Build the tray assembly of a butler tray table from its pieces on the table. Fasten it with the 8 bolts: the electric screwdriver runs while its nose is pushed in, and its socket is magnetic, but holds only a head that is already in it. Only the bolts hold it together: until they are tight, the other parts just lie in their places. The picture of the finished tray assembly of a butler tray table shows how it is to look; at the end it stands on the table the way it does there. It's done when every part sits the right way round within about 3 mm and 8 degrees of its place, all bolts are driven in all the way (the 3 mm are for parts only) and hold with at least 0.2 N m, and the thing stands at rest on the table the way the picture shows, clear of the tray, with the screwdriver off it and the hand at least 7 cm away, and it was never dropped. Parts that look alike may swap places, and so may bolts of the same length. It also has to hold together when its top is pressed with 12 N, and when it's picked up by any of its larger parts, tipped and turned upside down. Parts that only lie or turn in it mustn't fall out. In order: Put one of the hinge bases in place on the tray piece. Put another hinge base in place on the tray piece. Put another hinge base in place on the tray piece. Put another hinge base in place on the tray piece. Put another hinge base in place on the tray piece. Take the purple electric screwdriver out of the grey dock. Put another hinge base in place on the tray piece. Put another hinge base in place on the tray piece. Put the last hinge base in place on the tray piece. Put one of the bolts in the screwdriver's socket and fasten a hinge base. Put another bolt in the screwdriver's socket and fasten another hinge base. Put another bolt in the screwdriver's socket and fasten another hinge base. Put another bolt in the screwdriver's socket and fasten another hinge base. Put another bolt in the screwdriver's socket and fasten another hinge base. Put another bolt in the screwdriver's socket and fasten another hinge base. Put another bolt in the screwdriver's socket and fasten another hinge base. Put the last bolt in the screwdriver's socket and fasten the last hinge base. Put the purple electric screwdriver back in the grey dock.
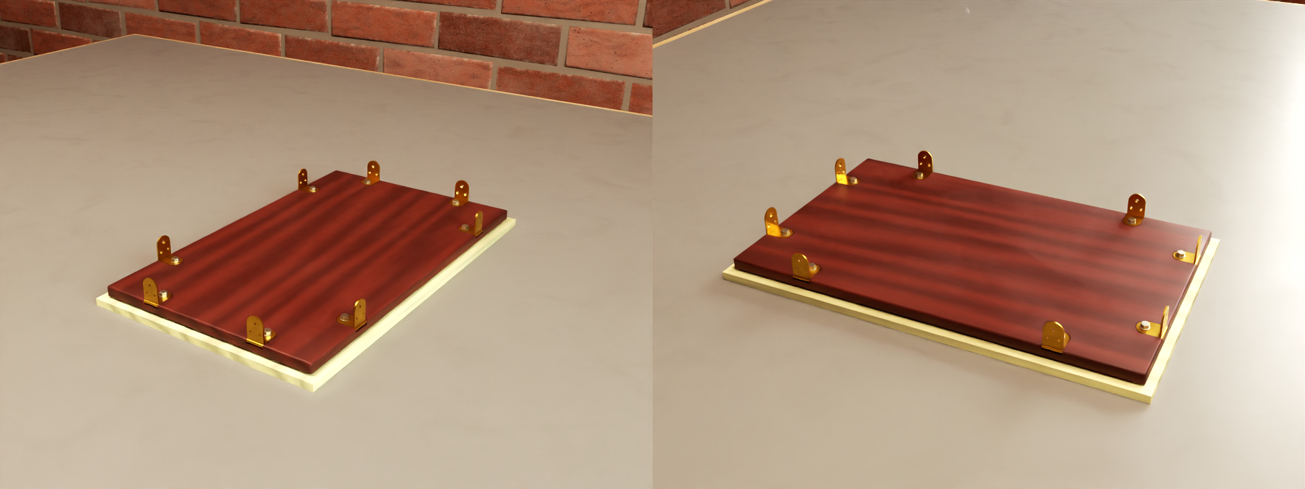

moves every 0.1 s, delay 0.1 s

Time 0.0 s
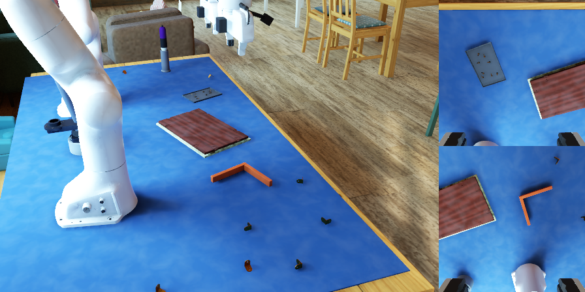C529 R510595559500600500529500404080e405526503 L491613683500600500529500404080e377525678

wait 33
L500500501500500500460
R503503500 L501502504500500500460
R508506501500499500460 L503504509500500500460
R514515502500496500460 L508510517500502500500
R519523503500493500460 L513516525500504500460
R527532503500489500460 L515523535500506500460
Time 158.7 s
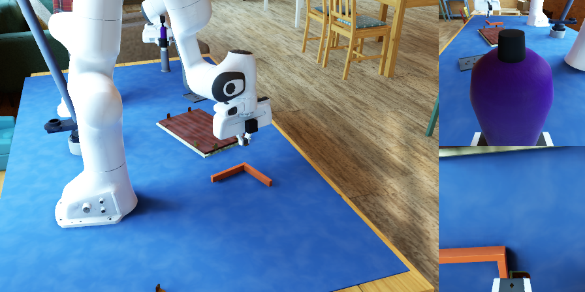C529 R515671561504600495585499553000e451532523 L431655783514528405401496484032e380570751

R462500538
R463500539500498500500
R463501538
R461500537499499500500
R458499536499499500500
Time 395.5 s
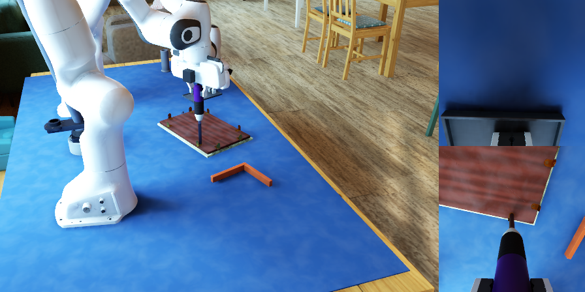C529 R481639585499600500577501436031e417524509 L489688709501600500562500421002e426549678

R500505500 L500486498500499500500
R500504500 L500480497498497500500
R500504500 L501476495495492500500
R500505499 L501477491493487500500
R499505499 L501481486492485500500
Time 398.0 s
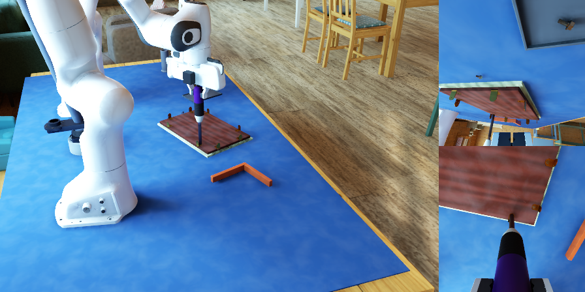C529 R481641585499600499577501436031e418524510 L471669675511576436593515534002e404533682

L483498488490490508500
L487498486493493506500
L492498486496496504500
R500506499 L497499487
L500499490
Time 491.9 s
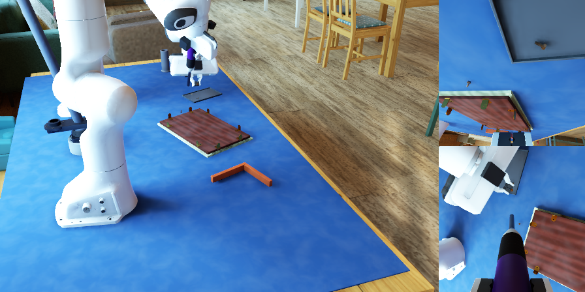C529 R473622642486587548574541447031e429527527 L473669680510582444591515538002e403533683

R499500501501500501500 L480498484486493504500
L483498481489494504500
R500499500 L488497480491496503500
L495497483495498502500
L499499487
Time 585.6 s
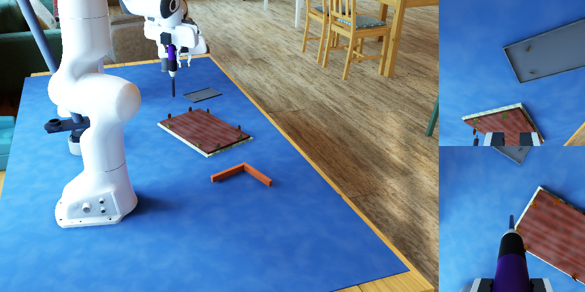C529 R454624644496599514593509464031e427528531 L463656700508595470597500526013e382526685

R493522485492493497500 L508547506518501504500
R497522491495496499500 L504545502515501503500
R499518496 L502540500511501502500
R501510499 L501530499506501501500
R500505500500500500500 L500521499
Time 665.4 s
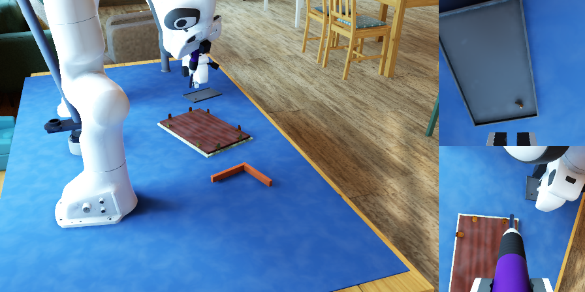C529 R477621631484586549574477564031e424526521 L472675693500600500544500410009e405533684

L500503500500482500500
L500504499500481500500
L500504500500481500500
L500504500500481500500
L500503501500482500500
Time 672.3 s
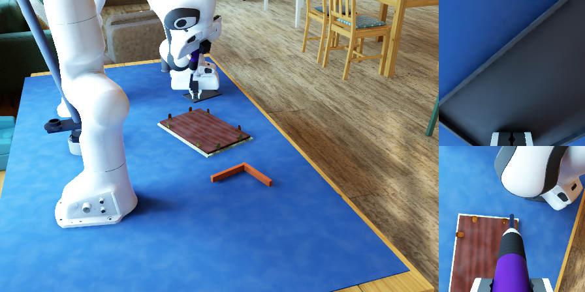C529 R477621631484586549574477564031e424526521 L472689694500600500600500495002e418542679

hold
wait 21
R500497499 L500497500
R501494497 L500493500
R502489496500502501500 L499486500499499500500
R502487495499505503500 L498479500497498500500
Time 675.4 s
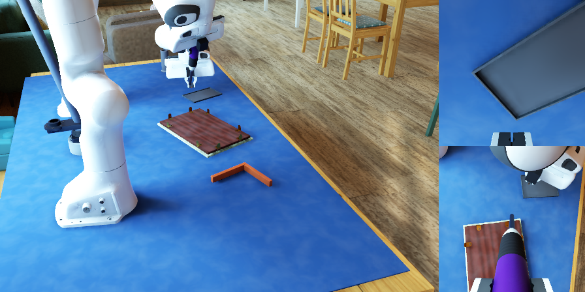C529 R476619633485586549588489547031e423526521 L467675693503599484600498509002e404533683

R496506513498513507500 L478493494485489501500
R496504512498512506500 L478495492485489502500
R496504512499510506500 L480495489484489502500
R497502511500507504500 L487494483484490502500
R497502509 L495494479485490503500
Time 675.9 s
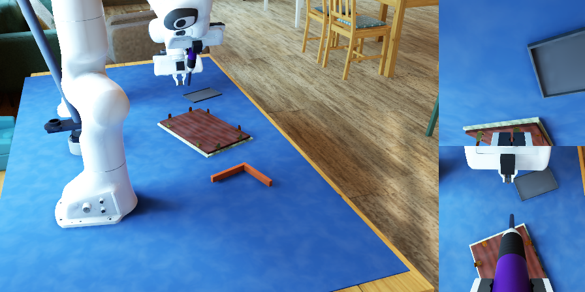C529 R474622640485586549597502526031e428527525 L456671688508591458596505528002e394529684

R497501506 L504494477485491503500
R499500503500500500500 L510495478484491503500
L513496480484491504500
R500500500 L514497481485492504500
L514498480487493504500
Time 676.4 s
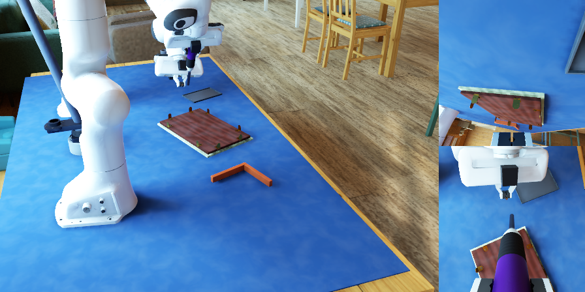C529 R473622642485586549597503525031e429527527 L458668678511578439590519540002e395529685

L512499479490495503500
L509500482493497501500
L506500486
L503500491499499500500
L502500494
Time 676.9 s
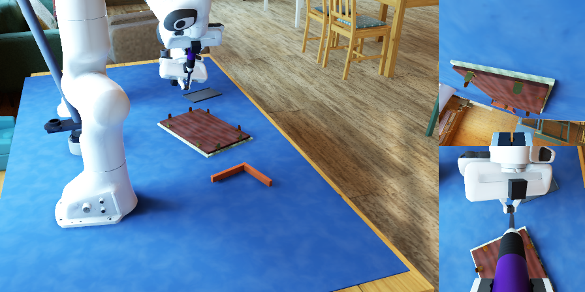C529 R473623642485586549597503525031e429527527 L464668667513568428585529543002e400531686

hold
hold
hold
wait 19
L500498500
L500495500
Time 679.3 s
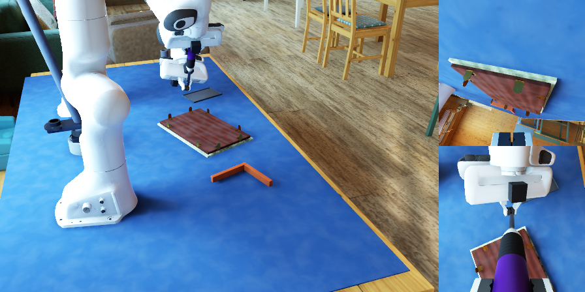C529 R473623642485586549597503525031e429527527 L464668666513568428585530543002e400531685

L501493500
L501494499
L501495499500501500500
L501496499
L501497499
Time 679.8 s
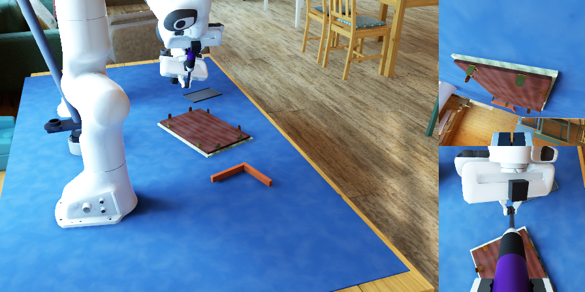C529 R473623642485586549597503525031e429527527 L465665666512568428585529543002e398530684

L500498499500500499500
L499498499501501497500
R500500500 L500499499502504494500
L501499499503506491500
L501499501504507489500
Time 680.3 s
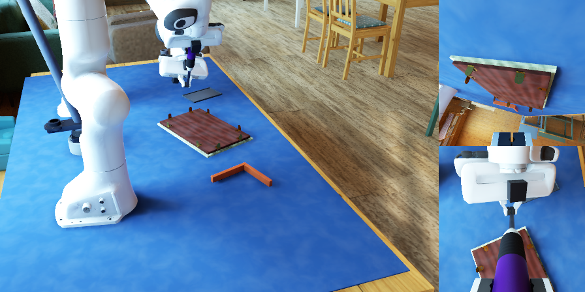C529 R473622642485586549597503525031e429527527 L465664666514569429588525541002e397530684

L502498501505508487500
L503498500505508487500
L503498500504507489500
L502497499502504494500
L502496498
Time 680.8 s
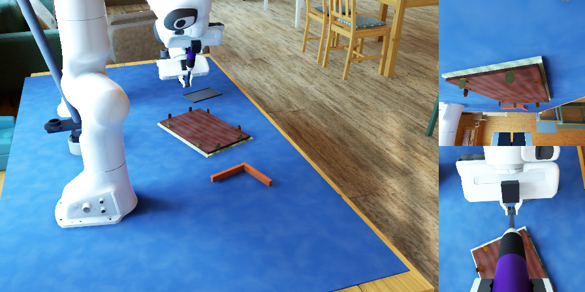C529 R473622642485586549597503525031e429527527 L466664666520571432596501529002e395529683

L502495498
L502496498
L501496498
L500498499
L500500500
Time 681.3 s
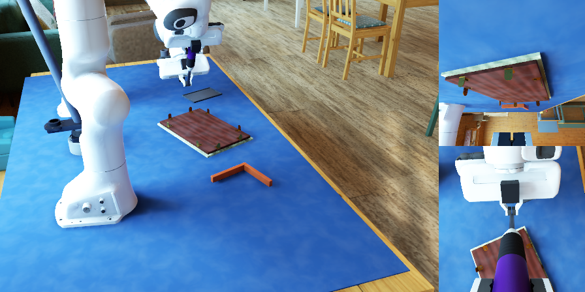C529 R473622642485586549597502525031e429527527 L466663666520571433596500528002e394529682

L500502501
L500502501
L500502501
L500501501
hold
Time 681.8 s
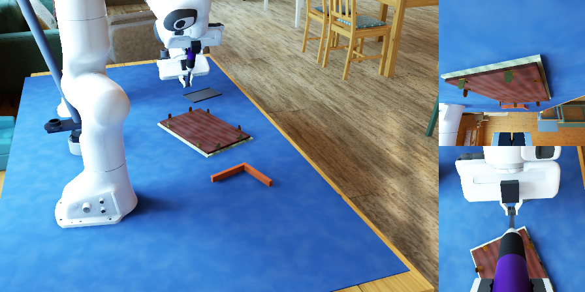C529 R473622642485586549597502525031e429527527 L466664666520571432596500528001e395529683

hold
hold
hold
hold
hold
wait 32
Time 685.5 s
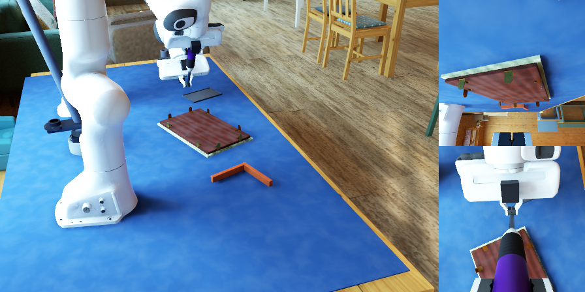C529 R473622642485586549597502525031e429527527 L466664666520571432596500529001e395529683

hold
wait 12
L500500500500500500515
L500500500500500500508
hold
hold
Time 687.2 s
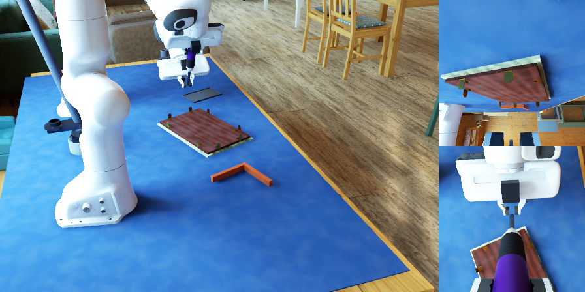C529 R473623642485586549597503525031e429527527 L466664666520571432596500529014e395529683

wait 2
R501498499 L500500501
R501495497 L498499505
R501492497499500500500 L497495512501501500521
R500491501495500498500 L499489521503501499500
R498494506491500497500 L504484528506503499500
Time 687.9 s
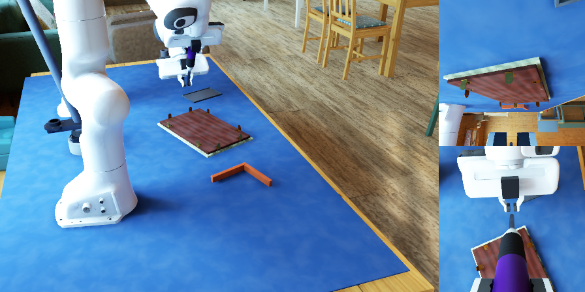C529 R473621641485586548597503525031e428527526 L465663669520571433596500528014e394529683

R495501512487500496500 L512479531511505499500
R494508516485500496500 L520475533515507499500
R493512517485499495500 L526473533517508499500
R495514515485499495500 L526473534517509499500
R496516512485500495500 L520472535516509500500
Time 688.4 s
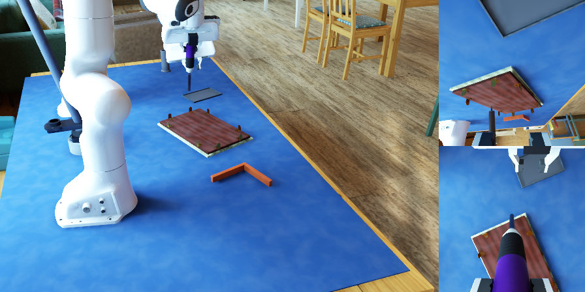C529 R471623647492597525597502524031e435530532 L473652685516584447598493518030e386527683

R498517508486500495500 L513470537516509500500
R498518505489500496500 L507469537516509500500
R499518503492500497500 L502469537516510501500
R499515502 L497470537516510502500
R499510501 L494471536516509502500
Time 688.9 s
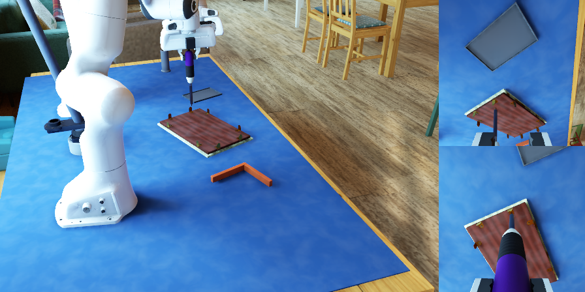C529 R470633651500600501597500524031e443536543 L479636705508596472600491497030e380525683

R499505500 L492473536515509503500
R500503500 L490475534513509503500
L490479531510507503500
R500499500499500500500 L491483525508505502500
L492488518
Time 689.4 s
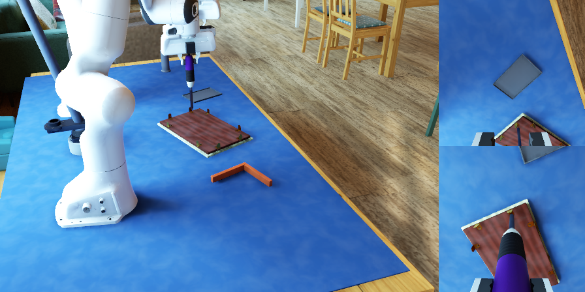C529 R470636652500600501597500524031e444537545 L475621724501600496598498480030e373525682

L495491511502501501500
L497496506
L499498502
hold
hold
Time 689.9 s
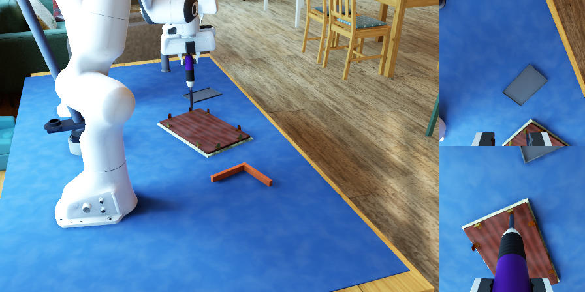C529 R470636652500600500597500524031e444537545 L473617730500600500597501477030e371524681

L500500500
hold
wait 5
R500500500
R500502500
R500503500
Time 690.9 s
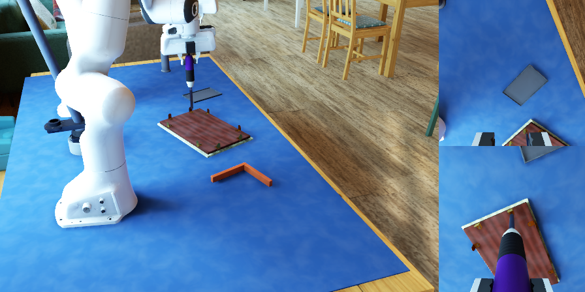C529 R470636652500600500597500524031e444537545 L473617730499600501597501477030e371524681

R501502500
R501501500
R501501500
R500501499
R500501499
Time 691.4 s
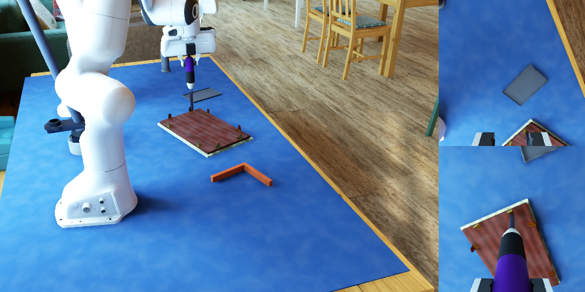C529 R470637652500600500597500524031e444538545 L473617730499600501597501477030e371524681

hold
R500500500
R500500500
hold
hold
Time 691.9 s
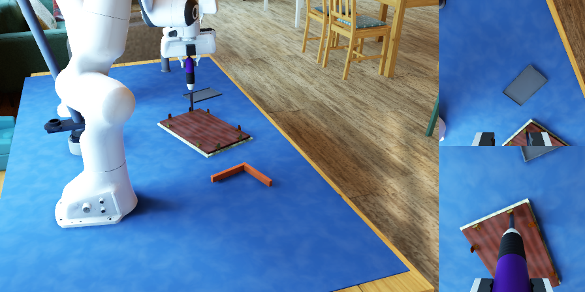C529 R470638651500600500597500524031e444538545 L473617730499600501597501477030e371524681

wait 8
R501500500
hold
R501500500
R500500500
R500501500
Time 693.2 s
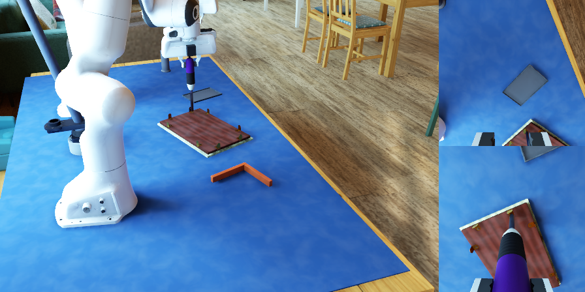C529 R470638651500600500597500524031e445538545 L473617730499600501597501477030e371524681

hold
R500500500
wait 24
R500501500
R500503501
R500504501
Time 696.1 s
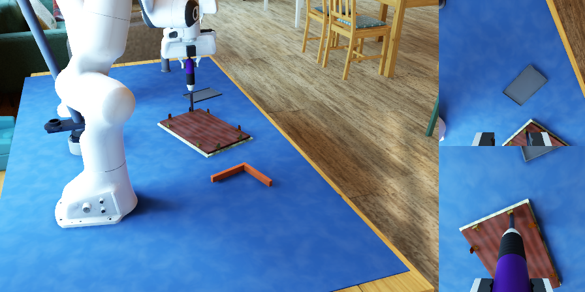C529 R470639651500600500597500524031e445538546 L473617730499600501597501477030e371524681

R500505500
R500505499
R500506499
R500506500
hold
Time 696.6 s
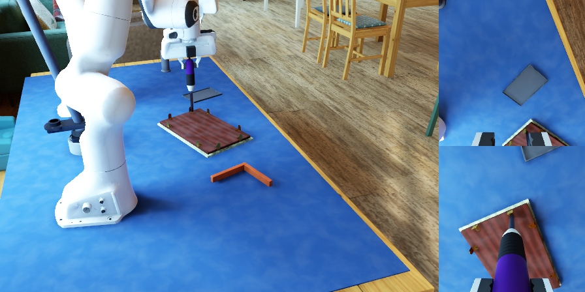C529 R470640652500600499597500524031e445539546 L473617730500600501597501477030e371524681

hold
R500506499
hold
hold
hold
